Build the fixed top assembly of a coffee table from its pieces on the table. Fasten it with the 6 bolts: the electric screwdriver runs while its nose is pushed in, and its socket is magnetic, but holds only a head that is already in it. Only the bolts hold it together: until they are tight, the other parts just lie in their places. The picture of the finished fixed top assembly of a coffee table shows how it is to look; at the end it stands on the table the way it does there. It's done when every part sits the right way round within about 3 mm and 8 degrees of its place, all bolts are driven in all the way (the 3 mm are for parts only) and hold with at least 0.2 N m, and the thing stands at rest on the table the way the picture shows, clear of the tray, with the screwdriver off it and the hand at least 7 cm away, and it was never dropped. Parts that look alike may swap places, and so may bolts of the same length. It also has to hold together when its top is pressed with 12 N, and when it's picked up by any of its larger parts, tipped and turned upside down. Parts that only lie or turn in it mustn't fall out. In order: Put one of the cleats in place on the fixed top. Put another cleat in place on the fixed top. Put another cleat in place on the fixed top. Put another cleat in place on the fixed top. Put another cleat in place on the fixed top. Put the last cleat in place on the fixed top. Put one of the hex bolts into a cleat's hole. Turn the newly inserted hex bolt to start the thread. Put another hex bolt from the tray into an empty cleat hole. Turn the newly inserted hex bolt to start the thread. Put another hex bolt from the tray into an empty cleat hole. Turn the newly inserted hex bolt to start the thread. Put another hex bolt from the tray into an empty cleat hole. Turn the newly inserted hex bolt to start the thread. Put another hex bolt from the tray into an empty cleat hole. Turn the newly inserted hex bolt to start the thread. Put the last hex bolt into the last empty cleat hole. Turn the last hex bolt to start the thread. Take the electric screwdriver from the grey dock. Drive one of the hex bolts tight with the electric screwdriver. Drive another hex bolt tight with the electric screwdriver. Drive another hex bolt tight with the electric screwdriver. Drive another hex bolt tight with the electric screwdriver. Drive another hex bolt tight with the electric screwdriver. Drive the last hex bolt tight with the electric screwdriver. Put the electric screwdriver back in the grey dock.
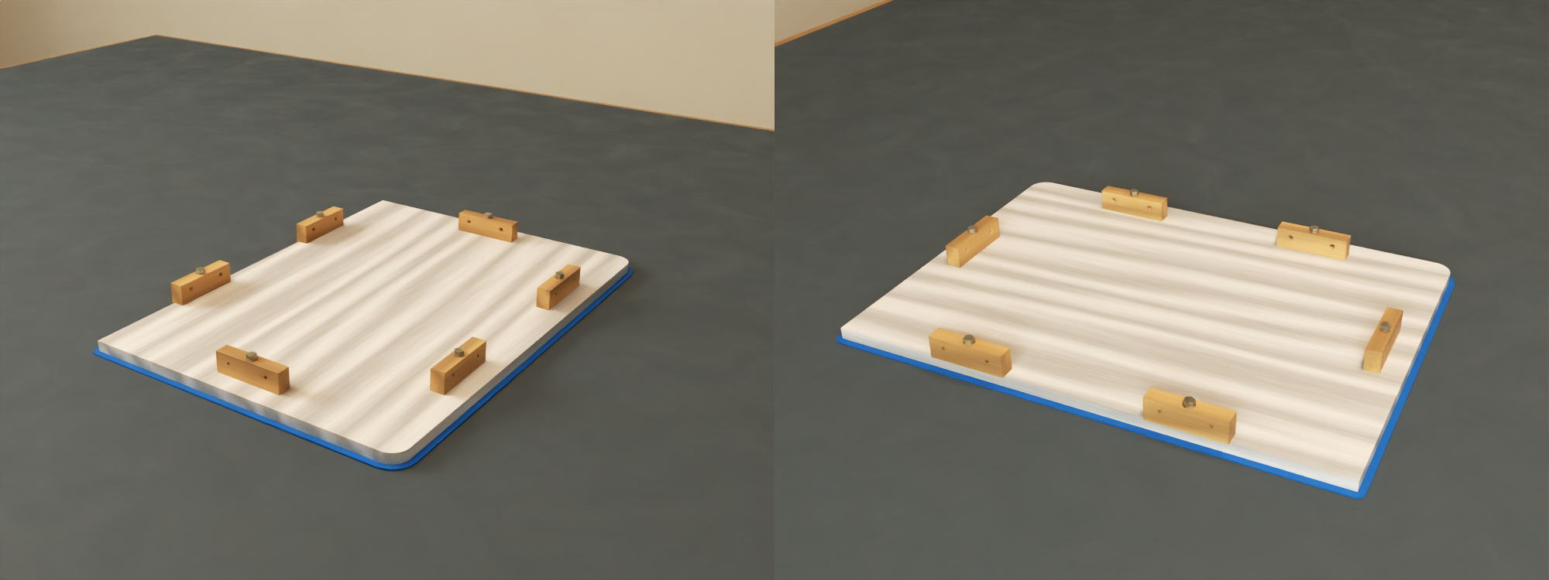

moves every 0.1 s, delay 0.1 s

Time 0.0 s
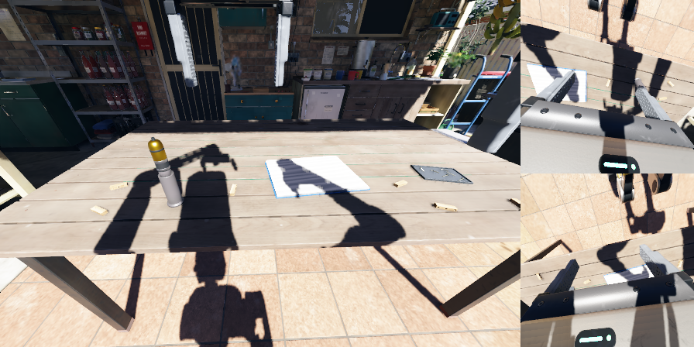C534 R570519289500600500400500497110e614490238 L491508317500600500400500496110e437486283 E498534

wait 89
R500497500 L500497500
R500491500e500491500 L500491500e500491500
R500484500e501483500 L500484500e499483500
R500479500e501477500 L500479500e499477501
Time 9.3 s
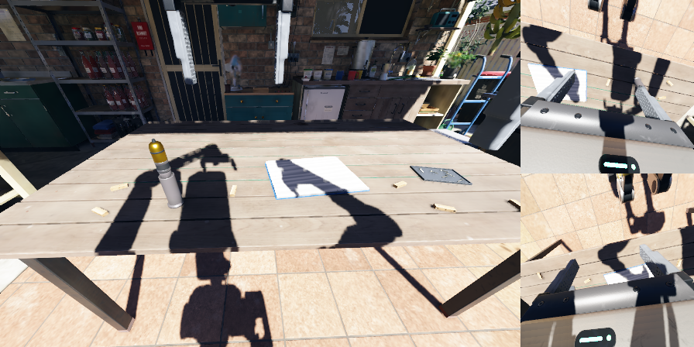C534 R570519289500600500400500496110e614489238 L491508317500600500400500496110e437486283 E498534

R500475500e501474500 L500475500e499474501
R500470500e501470500 L500470500e499469501
R500467500e502466500 L500467500e499466501
R500467500e503463501 L501467500e497463503
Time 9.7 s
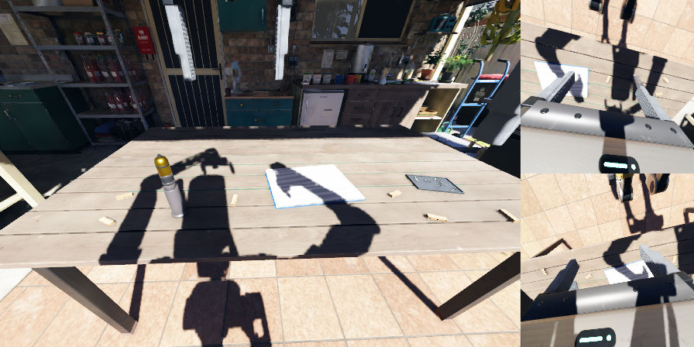C534 R570516289500600500400500496110e613488238 L491505317500600500400500496110e438485282 E498534

R500468500e505462501 L501468500e495462506
R500470500e508462502 L500469500e492463508
R500473500e510464502 L500473500e491465511
R500479500e511467503 L501478501e490469513
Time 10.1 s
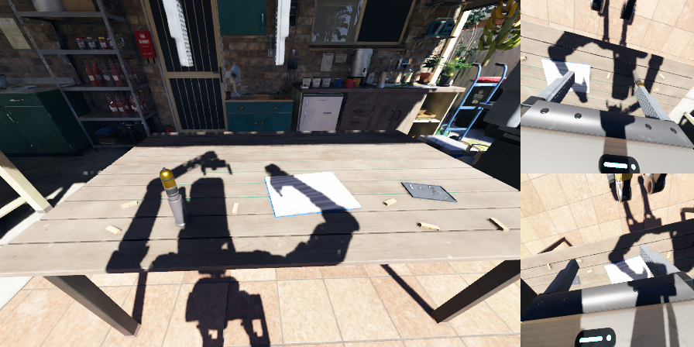C534 R570513289500600500400500496110e611486237 L491502317501600500400501496110e439483280 E498534

R500485500e511473503 L501483501e490474513
R500491500e511480503 L501490501e490481512
Re509488502 Le491489510
hold
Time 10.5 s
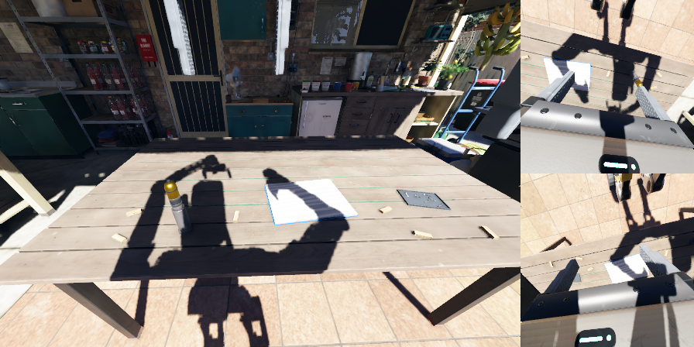C534 R570519289500600500400500496110e614490238 L491508317500600500400500496110e437487283 E498534

hold
hold
hold
hold
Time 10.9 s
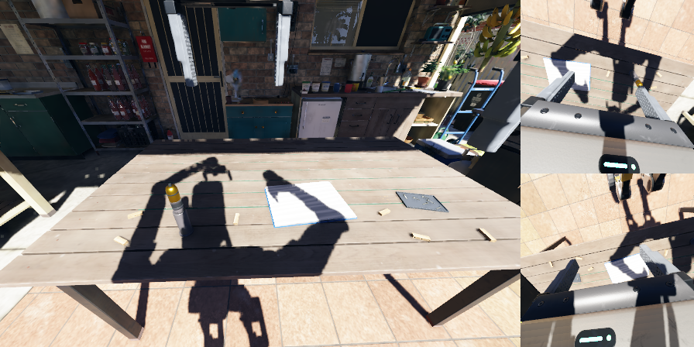C534 R570519289500600500400500497110e614489238 L491508317500600500400500496110e437486283 E498534

hold
B500500498
R502500498500501500500 L502500500500501500500 B501500491
R505500495500502500500 L507500500500502500500 B502500481
R509500492500503500500 L513500501500503500500 B504500470
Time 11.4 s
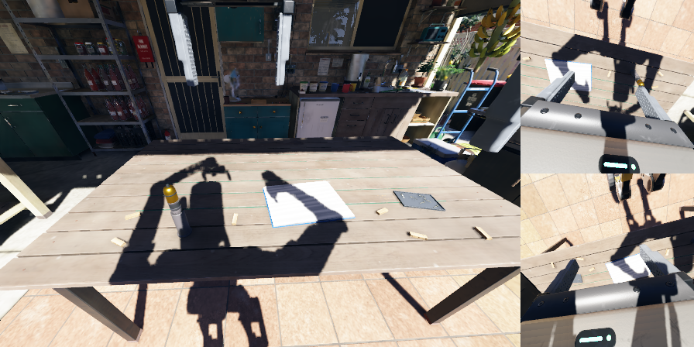C534 R571519288500600500400500498110e615490237 L492508317500600500400500497110e438486283 E498534

R511500490500504500500 L515500501500504500500 B505500461
R511500489500504500500 L515500501500504500500 B506500453
R509500489500504500500 L514500500500504500500 B507500445
R509500490500504500500 L514500500500504500500 B508499438
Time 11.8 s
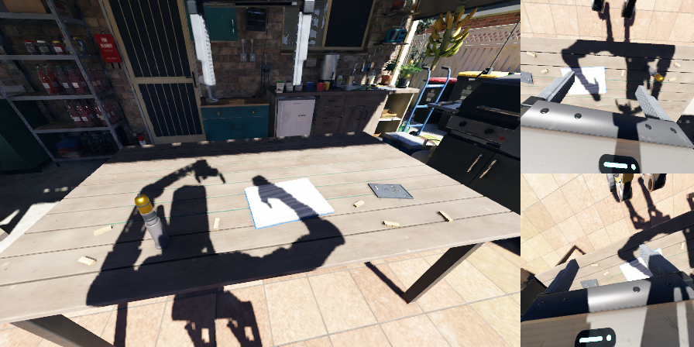C534 R576519284500600501400500504110e618495234 L499508317500600500400500503110e445486284 E498534

R508500491500504500500 L512500500500504500500 B508499432
R507500492500503500500 L511500500500503500500 B509499427
R505499493500502500500 L509500499500502500500 B509500424
R504499495499502500500e501501495 L506500500500502500500 B510500422
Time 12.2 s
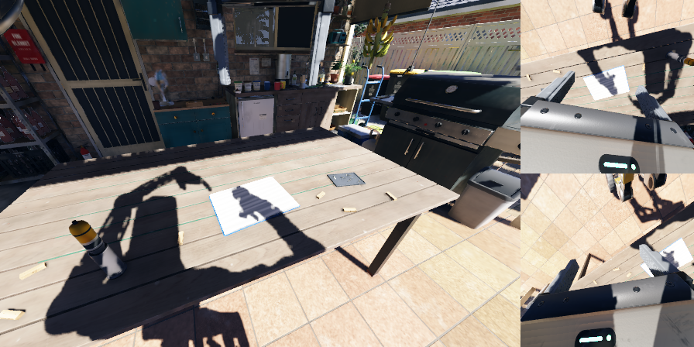C534 R578519280500600501400499509110e620498232 L503508317500600499400500508110e449487284 E498534

R503500496 L504500500 B510499421
R502500497500501499500 L503499500 B510499421
B509499423
R499499501500500500500 L499500499 B509499426
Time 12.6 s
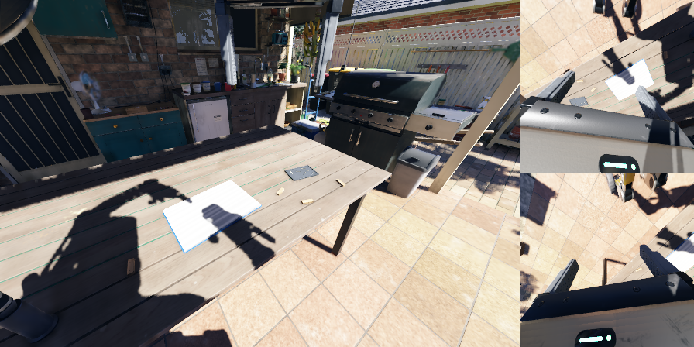C534 R580519279500600500401500510110e621499231 L505508317500600499400500509110e451487284 E498534

R497500503500499500500 L496500500 B508499431
R496500505500498500500 L494500501500499500500 B508500436
R495500506500497500500 L492500500500497500500 B507500443
R494499507500497500500 L490500500501497500500 B506500450
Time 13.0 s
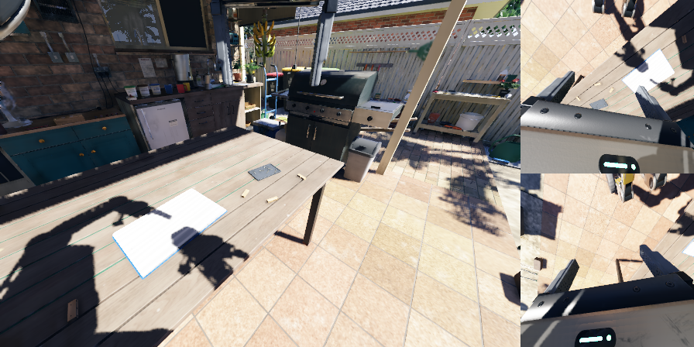C534 R578519281500600500400500508110e620497232 L502508317500600499400500507110e449487284 E498534

R493499508500497500500 L489500500500497500500 B505500459
R492500509500497500500 L488500500500497500500 B504500468
R491500510500496500500 L486500500500496500500 B503500478
R490500511500496500500 L485500500500495500500 B501500488
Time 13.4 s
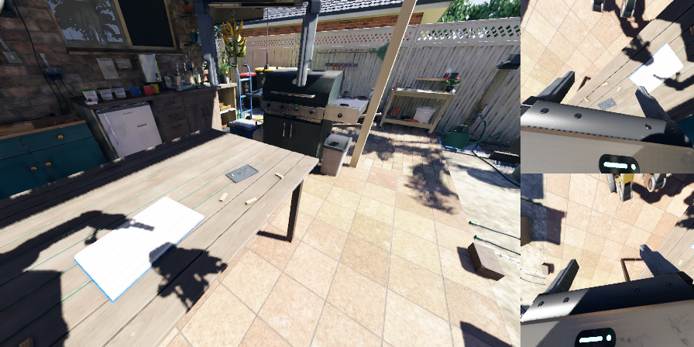C534 R575519285500600500400500502110e617493234 L497508317500600500400500502110e443487284 E498534

R489500511500496500500 L485500499500495500500 B503500496
R490500509500496500500 L486500499500497500500 B513500500
R493500508500497500500 L490500500500498500500 B528500501
R497501507 L495501503499498500500 B542500500
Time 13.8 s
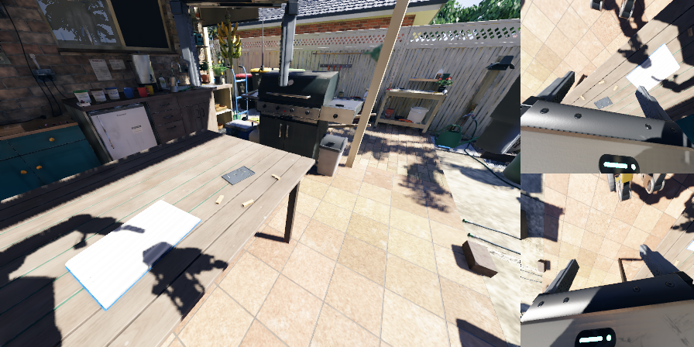C534 R571519289500600500400500497110e614489235 L491508317500600500400500497110e438487282 E498534

R498501504 L498501503 B552500500
B556500500
R500500501 B555500500
B550500500
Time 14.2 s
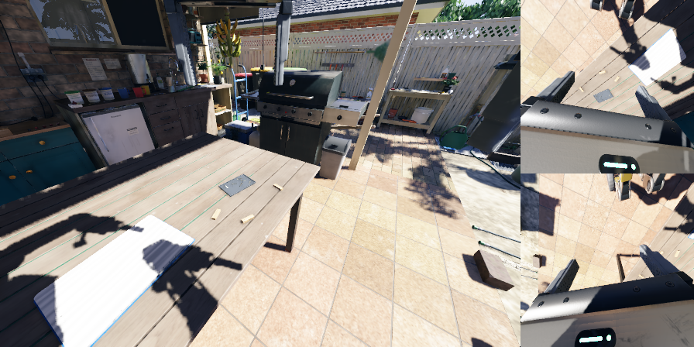C534 R570519289500600500400500497110e614489234 L491508317500600500400500496110e437487281 E498534

B540500500
B526500500
B511500500
R499499498 B502500505
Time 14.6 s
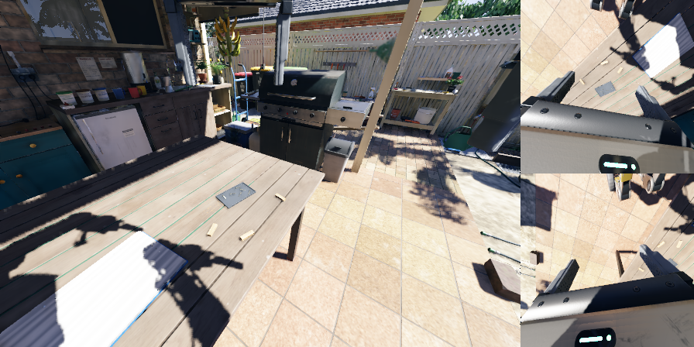C534 R570519289500600500400500497110e614489237 L491508317500600499400500496110e437487283 E498534

R497499501501498500500 L496499497501499500500 B501500513
R493500506500497500500 L490500499500497500500 B505500524
R490500510500496500500 L486501501500496499500e486498496 B508500534
R489500511500496500500 L485501500500496500500 B511500543
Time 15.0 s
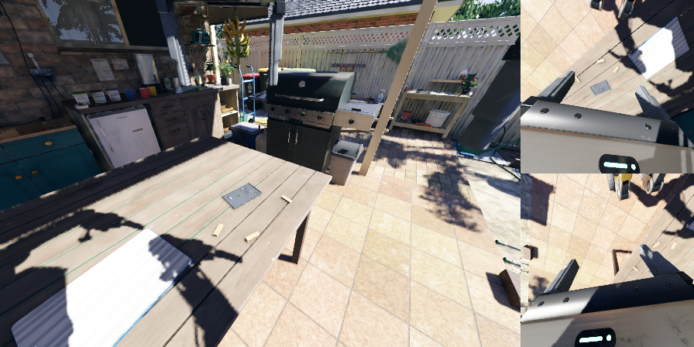C534 R567519292500600500400500492110e612487237 L487508317500600500400500491110e435487283 E498534

R489500509500496500500 L485499497500496500500 B512500552
R489500510500496500500 L486500497500496500500 B514501559
R489500509500496500500 L486500498500496500500 B515501566
R490500507500497500500 L488500498500497500500 B517501571
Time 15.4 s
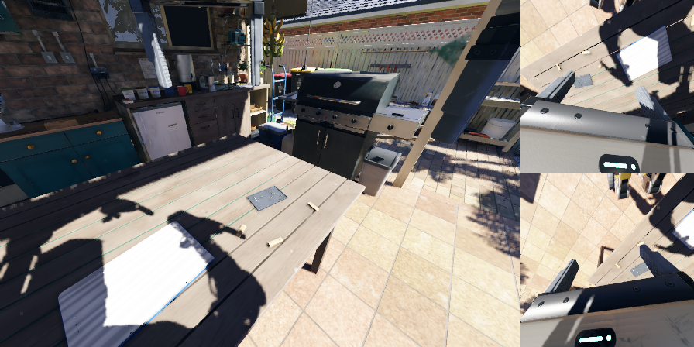C534 R563519296500600500401500486110e609484239 L481508316500600500401500486110e429487282 E498534

R492500506500497500500 L491500498500498500500 B517501575
R494500505 L493500499500498500500 B518501578
R495500503500498500500 L494500499499498500500 B518501579
R497500502 L496499499 B518502579
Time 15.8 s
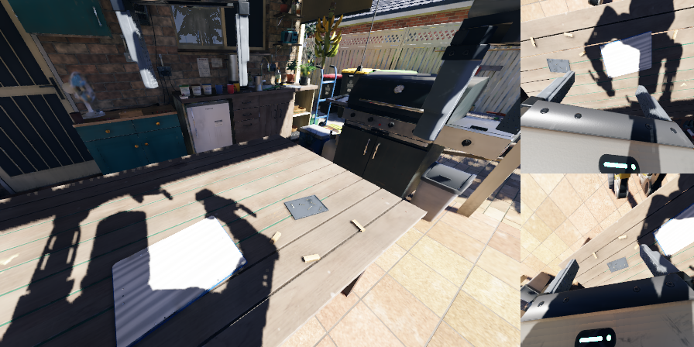C534 R560519298500600500401500483110e606482245 L478508315500600500401500483110e425487281 E498534

B517502577
R500500499 L500500500 B517501574
R503500498501501500500 L503500500 B516501570
R505500497501502500500 L506500501501501500500 B515501565
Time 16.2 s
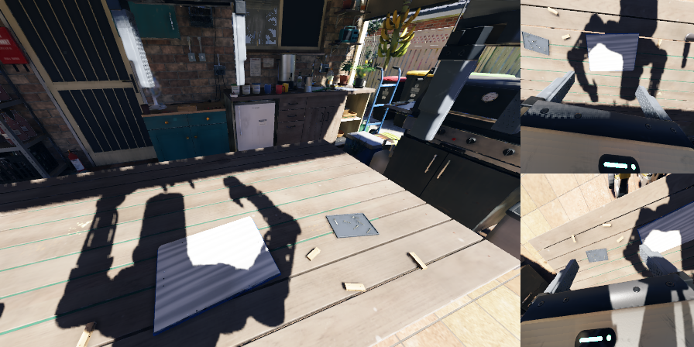C534 R560519298500600500401500483110e606482245 L478508315500600499402500483110e425487281 E498534

R505500495500502500500 L507500501501502500500 B513501559
R507500494500502500500 L508500501500503500500 B511500551
R509500493500503500500 L511500502500504500500 B509500542
R511500491500504500500 L514500502500504500500 B508500532
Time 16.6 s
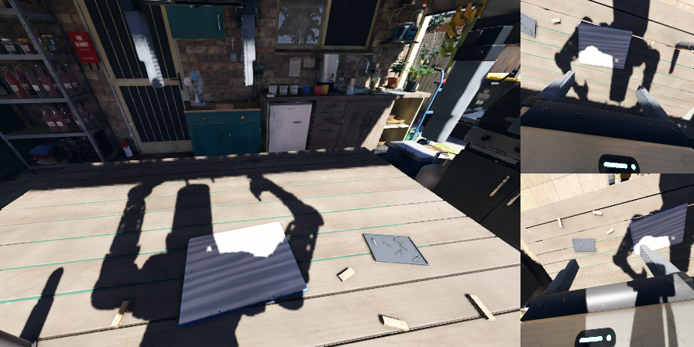C534 R563519295500600500401500487110e609484243 L482508316500600500401500487110e428487282 E498534

R511500490500504500500 L514500502500504500500 B505500523
R511500490500504500500 L514500502500504501500 B503500513
R511500489500505500500 L515499501500504501500
R510500491500504500500 L514500501500504500500
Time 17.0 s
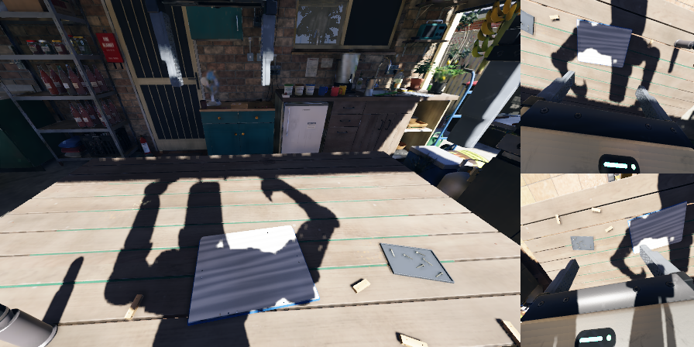C534 R568519291500600500400500494110e612487239 L488508317500600500400500493110e434487283 E498534

R508500493500503500500 L510501501
R504500496 L505500501500501500500
L502500500500501500500
hold
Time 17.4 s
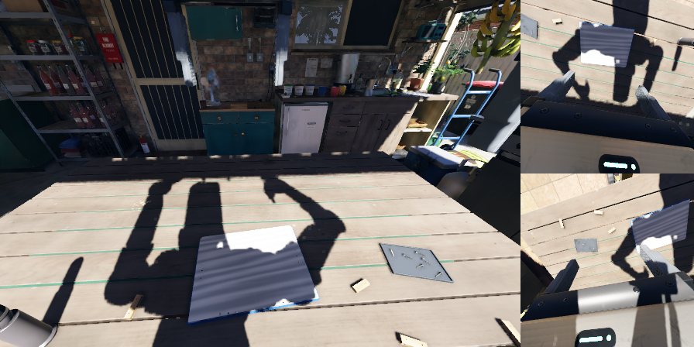C534 R570519289500600501400500496110e614489237 L491508317500600500400500496110e437487284 E498534

L500500500
hold
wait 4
E502509
E507530
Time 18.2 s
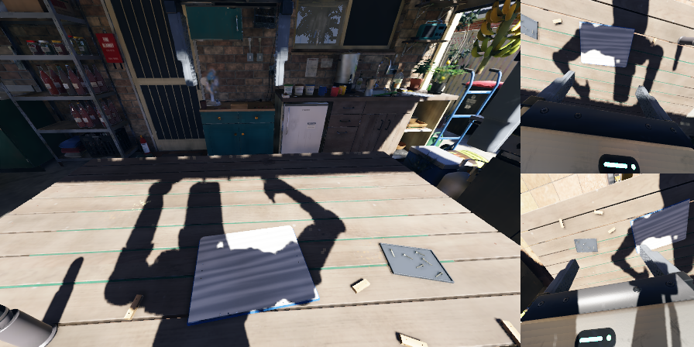C534 R570519289500600500400500496110e614489237 L491508317500600500400500496110e437487284 E498534

E511550
E512554
E508538
hold
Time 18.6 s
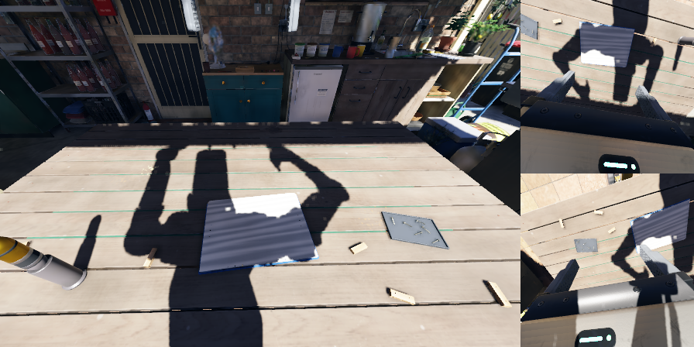C546 R573514288500600500400500501110e614484234 L495503319500600500400500501110e440482288 E501546

hold
hold
hold
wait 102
L496501500500499500500
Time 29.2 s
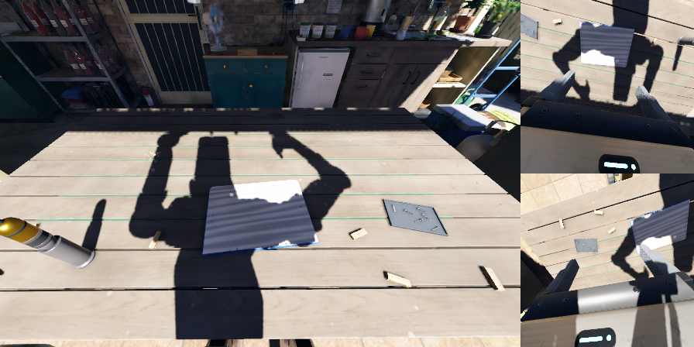C547 R573514288500600500400500501110e614484234 L495503320500600500400500501110e440482289 E501547

L491503499500497499500e487498497
L478508499499492497500e470494490
L464513498499488496500e456492483
L454516499499484495500e448497480
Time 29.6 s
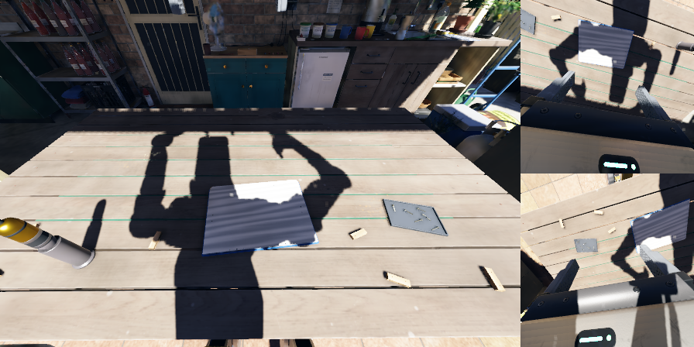C547 R573514288500600500400500501110e614484234 L484507319504600499401504487110e428480285 E501547

L450518499498483495460
L450519499497482495460
L450520498497482495466e452518483
L451519498497483495500
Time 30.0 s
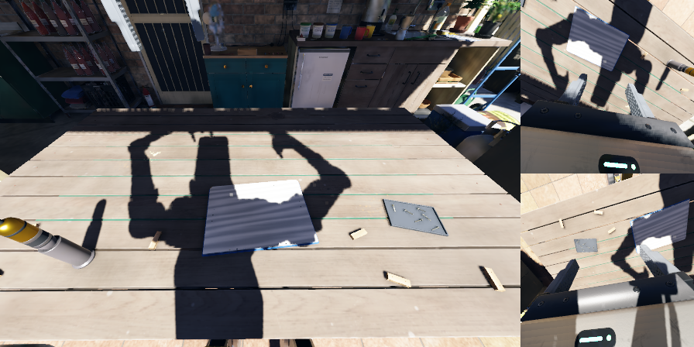C547 R573514288500600500400500501110e614484234 L464515318512599498408510463070e405485277 E501547

L453518499496483495500
L452519500495482495500e466522480
L451519500495482496500
L452520498495482498500
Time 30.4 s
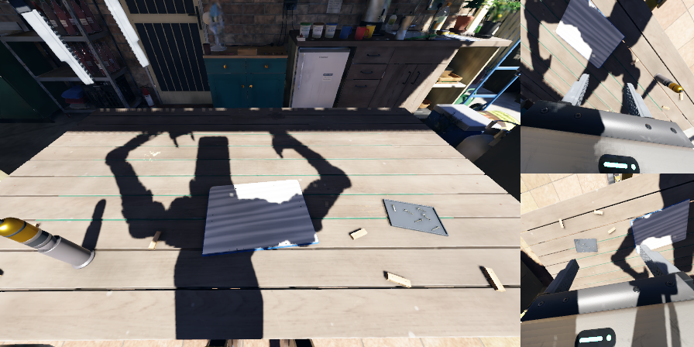C547 R573513288500600500400500501110e614484234 L440524318521598496424514437064e389495268 E501547

L453522496495481500500
L454526496494479502500
L455528496493477505500e484517482
L456529495493477507500
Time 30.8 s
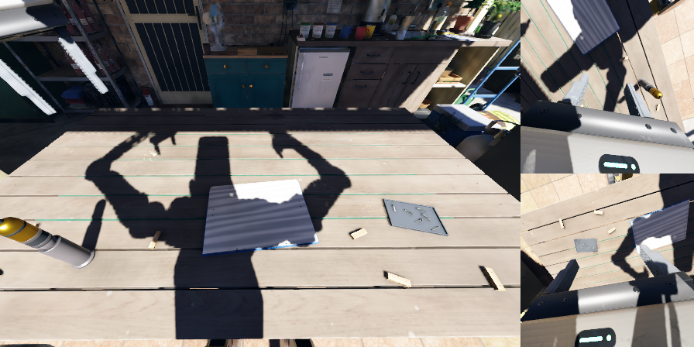C547 R573513288500600500400500501110e614484234 L423534316520598493445505417064e380505260 E501547

L457528494494477507500
L456530495494476507500
L454531495494476508500
L453530495495476508500
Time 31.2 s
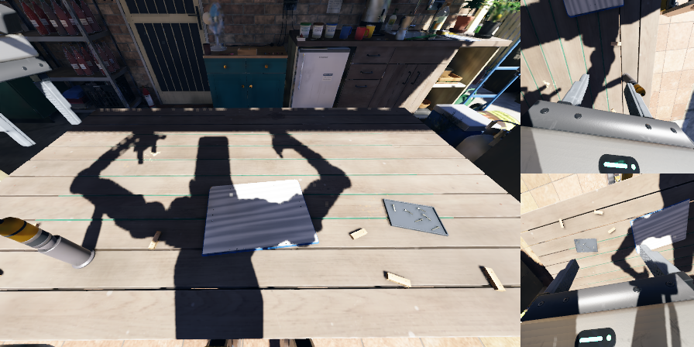C547 R573514288500600500400500501110e614484234 L403548314512599490478493403064e375513253 E501547

L454529495496476508500e493513487
L455529495496477509500
L456529495496477509500
L457531494497476509500
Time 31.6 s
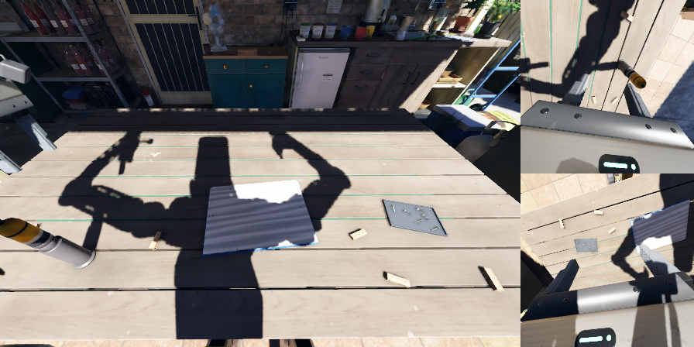C547 R573514288500600501400500501110e615484234 L381563311503599485520485403064e372519248 E501547

L458531491497477509500
L461530483497478508500
L463530477497479508500
L465531472496480508500
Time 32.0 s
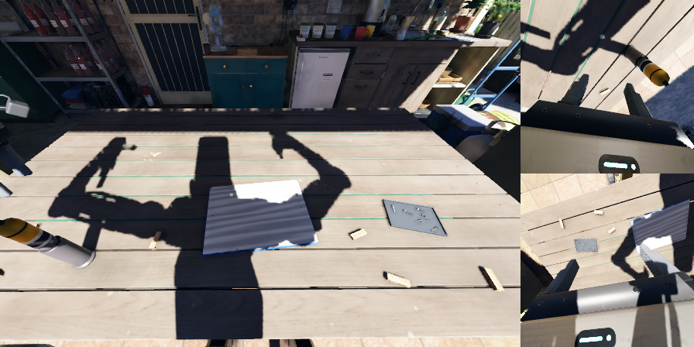C547 R573514288500600500400500501110e615484234 L366575304498598481549485414064e371526242 E501547

L468531470496481509500
L468531469496481509500
L468530469496481509500
L467530469497480509500
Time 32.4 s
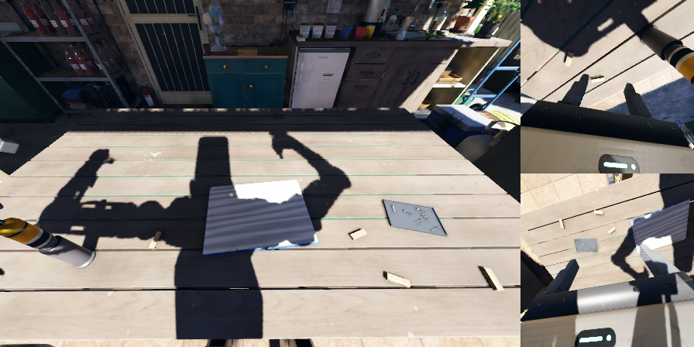C547 R573514288500600500400500501110e615484234 L350590289491596472576489437064e370532234 E501547

L468530469497481509500
L470533471497483509500
L473536474498485509500
L482535482499489507500
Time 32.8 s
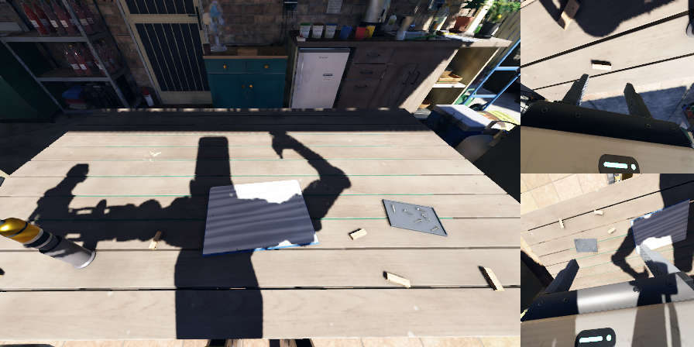C547 R573514288500600501400500501110e615484234 L338603277487593466590497456064e370534230 E501547

L492531490499494504500
L498518496
L500506499
L500500501501500500500
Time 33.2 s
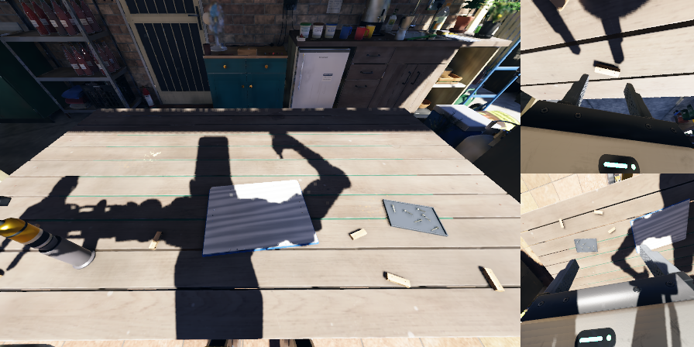C547 R573514288500600501400500501110e615484234 L336612274486592465592499461064e370533233 E501547

hold
hold
L500500500
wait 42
L500500500499500500500
L500501501496500502500
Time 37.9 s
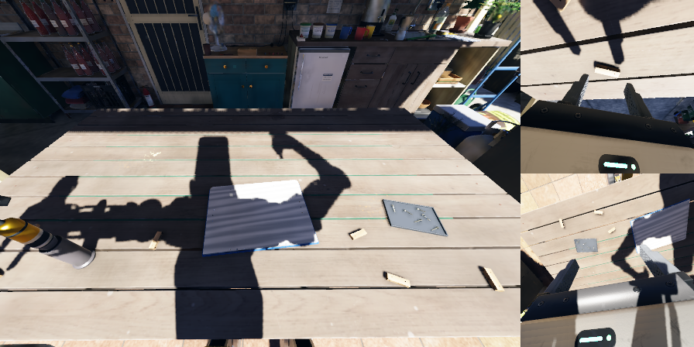C547 R573514288500600501400500501110e614484234 L336612275486592465592499461064e370533233 E501547

L500504501492500504500
L500506501484500507500
L500507501478500509500e509500552
Re500500500 L500507502480500509500
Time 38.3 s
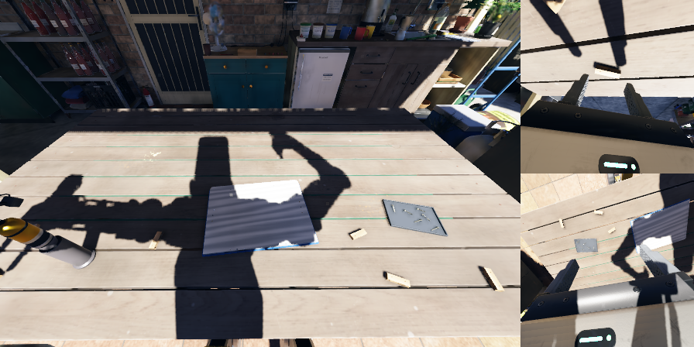C547 R573513288500600501400500501110e614483234 L336613275477581445592500461064e372530249 E501547

L500507501485500506500e511513533
Re502497500 L500507501492501503500
L499507500e502512503
L500504502
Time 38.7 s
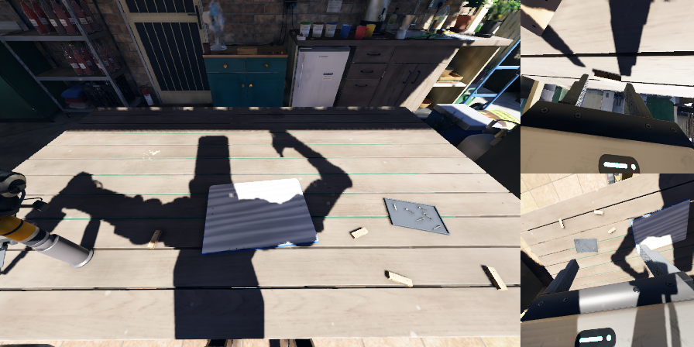C547 R573513288500600501400500501110e614484234 L336616276472570435592499460064e375534259 E501547

L499504499
L500503501
L500504500500500500488
L500503499e500504498
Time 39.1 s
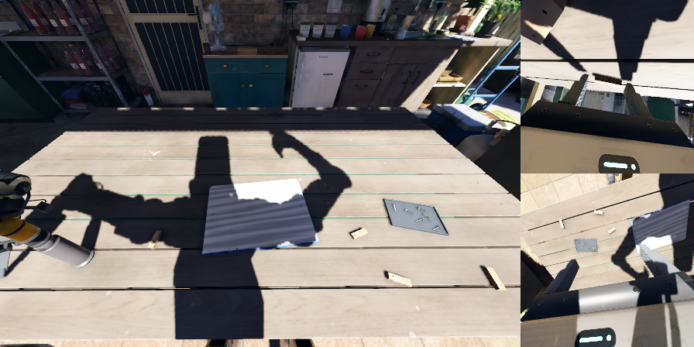C547 R573513288500600501400500501110e614483234 L336617276472570434592500461064e375535259 E501547

L500503500500500500482
hold
hold
hold
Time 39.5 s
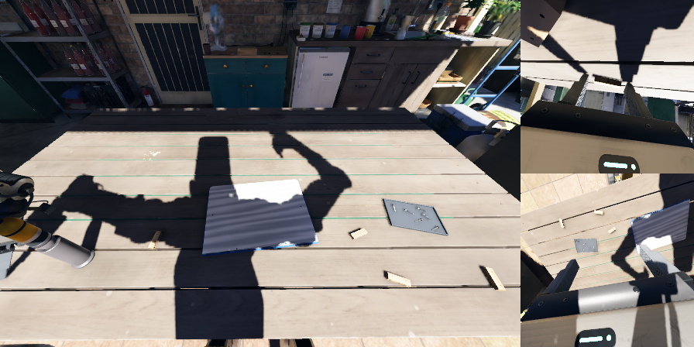C547 R573513288500600501400500501110e614484234 L336618276472570434592500461051e375537259 E501547

L500503499501500500497
hold
L500503499500500499490
hold
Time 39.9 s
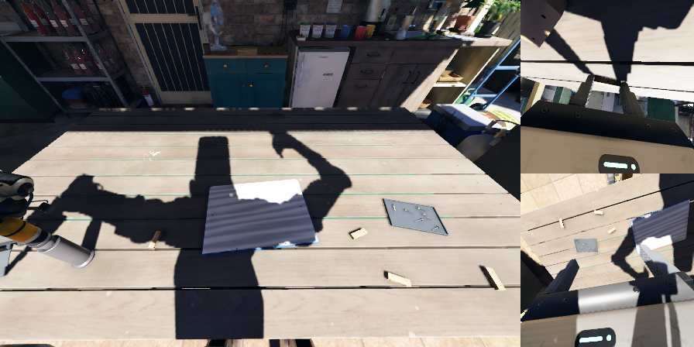C547 R573513288500600501400500501110e614484234 L336618276472570434592500461046e375537259 E501547

hold
hold
hold
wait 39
L501499499501500499500
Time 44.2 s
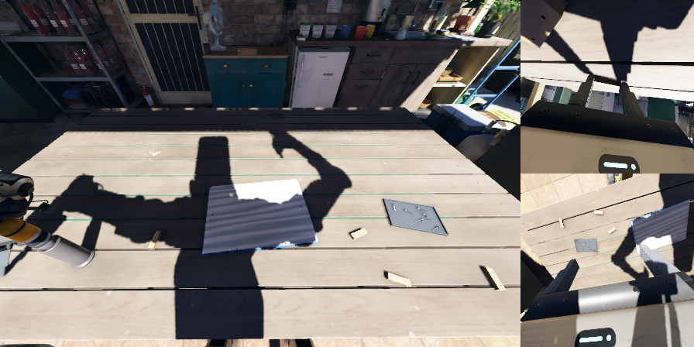C547 R573513288500600500400500501110e614484234 L336618276472570434592500460046e375537259 E501547

L503491501501500498500
L510486507502502494500
L522486515503504489500
L532489521505506484500
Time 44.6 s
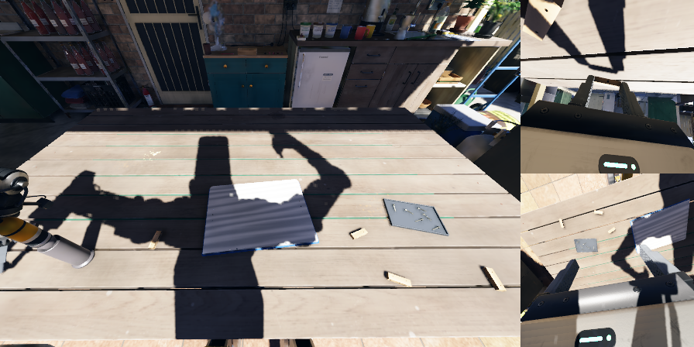C547 R573513288500600500400500501110e614484234 L341613279477575438590493457046e374534256 E501547

L538490525507508480500
L542490527508510479500
L544489527508510479500
L545489527508510479500
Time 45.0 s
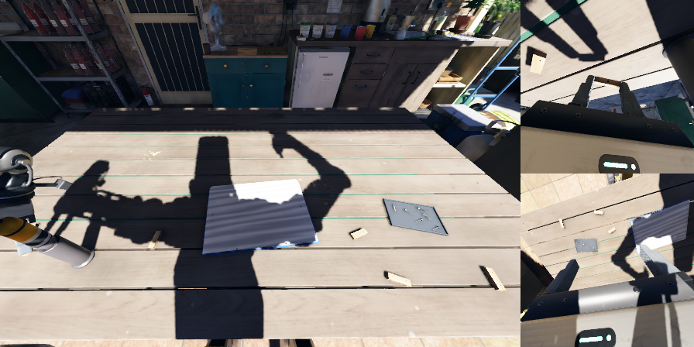C547 R573513288500600500400500501110e614484234 L361608292495587451576471441046e373532254 E501547

L546490527509510480500
L547491524507511483500
L549493518504512486500
L551495513502512488500e504496511
